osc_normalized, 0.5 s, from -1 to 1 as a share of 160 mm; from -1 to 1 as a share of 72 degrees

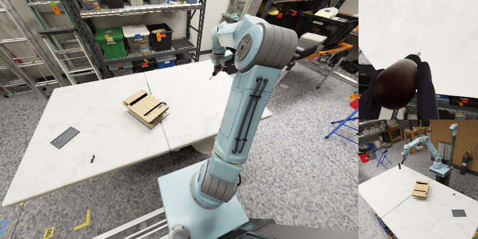R 565 -273 344, 16 -23 -96, -3 97 -24, 34. Base. Camera 11 159 714, 59 -21 -78, -34 -94 0

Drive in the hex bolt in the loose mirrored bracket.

[0.213, 0.716, -0.029, 0.148, -0.117, -0.400, 0.28, 0.000, 0.000, 0.000]
